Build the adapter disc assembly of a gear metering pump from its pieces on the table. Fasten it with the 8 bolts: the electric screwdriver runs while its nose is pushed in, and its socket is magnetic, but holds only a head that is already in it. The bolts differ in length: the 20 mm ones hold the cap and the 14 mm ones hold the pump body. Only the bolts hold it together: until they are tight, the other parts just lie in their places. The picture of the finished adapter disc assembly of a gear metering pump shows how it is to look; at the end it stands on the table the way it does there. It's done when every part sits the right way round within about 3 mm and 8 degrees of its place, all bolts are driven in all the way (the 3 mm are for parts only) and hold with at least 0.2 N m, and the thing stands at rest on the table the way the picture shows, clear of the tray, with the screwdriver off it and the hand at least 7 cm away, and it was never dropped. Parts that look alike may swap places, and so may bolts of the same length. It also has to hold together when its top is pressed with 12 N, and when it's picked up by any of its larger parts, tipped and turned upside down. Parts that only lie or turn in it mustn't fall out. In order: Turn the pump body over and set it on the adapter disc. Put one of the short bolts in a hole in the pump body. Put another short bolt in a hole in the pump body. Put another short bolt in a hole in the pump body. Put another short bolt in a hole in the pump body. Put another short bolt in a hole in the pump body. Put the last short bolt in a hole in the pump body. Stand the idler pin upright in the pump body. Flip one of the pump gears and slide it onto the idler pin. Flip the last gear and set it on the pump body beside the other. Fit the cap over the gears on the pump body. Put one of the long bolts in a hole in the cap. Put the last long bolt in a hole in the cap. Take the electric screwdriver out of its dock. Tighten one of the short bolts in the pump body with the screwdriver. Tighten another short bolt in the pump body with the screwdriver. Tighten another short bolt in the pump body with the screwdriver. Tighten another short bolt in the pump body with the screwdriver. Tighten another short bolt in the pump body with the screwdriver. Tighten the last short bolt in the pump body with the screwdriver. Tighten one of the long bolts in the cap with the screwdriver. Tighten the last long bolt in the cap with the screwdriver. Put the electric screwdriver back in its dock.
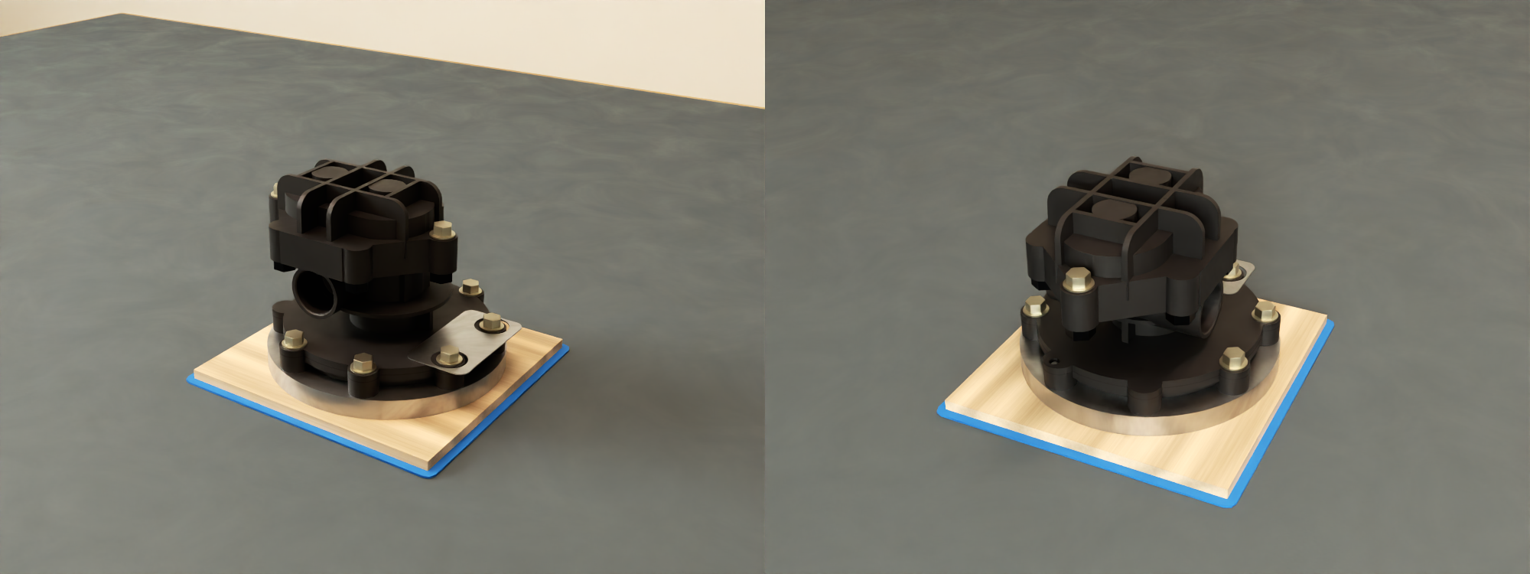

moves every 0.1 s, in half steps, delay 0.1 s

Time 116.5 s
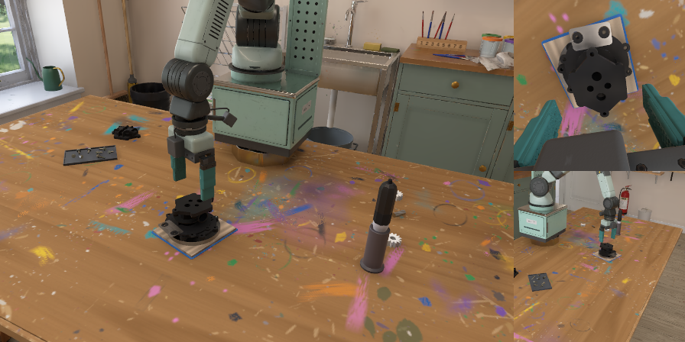C528 R471610435500600500433500574094e496482471

R493546493
R495542494
R498532496
R500518500
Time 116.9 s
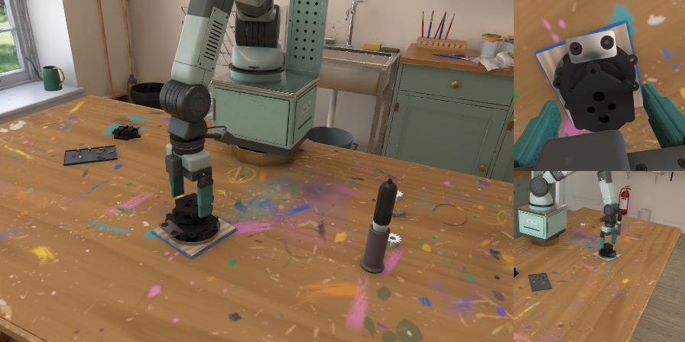C528 R470619434500600500433500575094e493489466

R500508500
hold
hold
R500500500500500500460
R500500500500500500460
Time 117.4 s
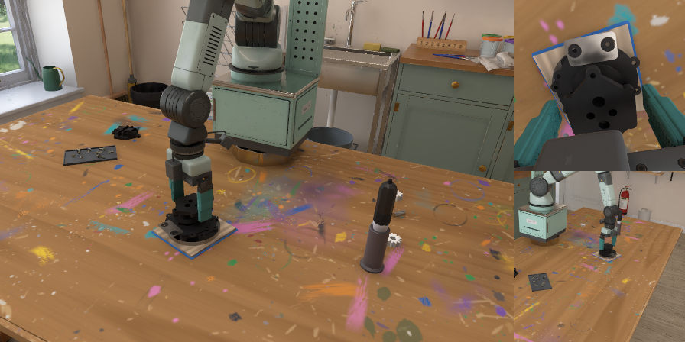C528 R470622434500600500433500575094e492491465

R500500500500500500460
R500500500500500500460
R500500500500500500490
R500500500500500500490
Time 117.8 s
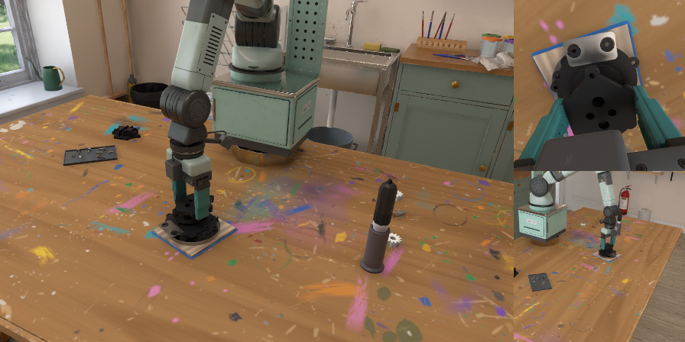C528 R470622434500600500433500575073e492491465

R500500500500500500490
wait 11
R500498500
R500496500500498500500
R504492502500494500500
R508492503502490498500
R512492501502486498500
R512494501502486498500
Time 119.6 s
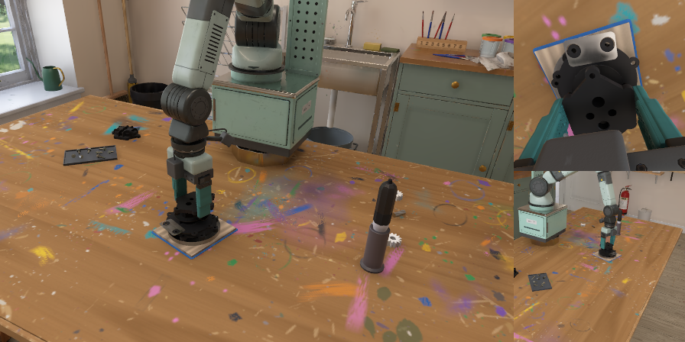C528 R471620434501600501430500572073e492490466

R510496501502488498500
R506498501
R502500500500498500500
R500500500
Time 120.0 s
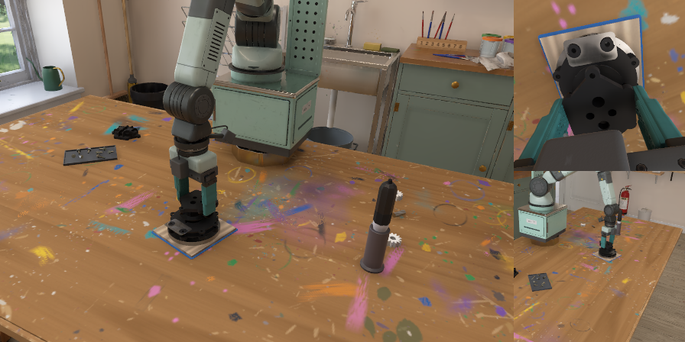C528 R473620434502600502424500565073e492489466

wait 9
R500500500
R500504500
R500506498
R500504498
